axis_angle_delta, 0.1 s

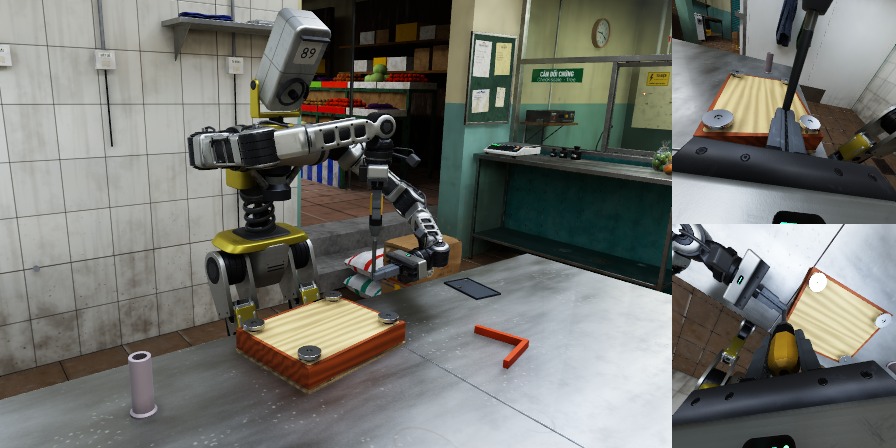R 432 30 295, 0 1 -100, 71 -70 -1, 31. L 432 40 130, -12 -99 -12, -99 12 0, 1. Base. Camera 1338 -854 587, -74 62 -25, 64 77 2

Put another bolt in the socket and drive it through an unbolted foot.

right position: -0.1 0.0 -0.1; rotation: -0.08 -0.82 -0.56 0.1; gripper: 0.0
left position: 0.0 0.0 0.2; rotation: -0.99 -0.15 0.01 0.3; gripper: 0.0
base: 0.0 0.0 0.0
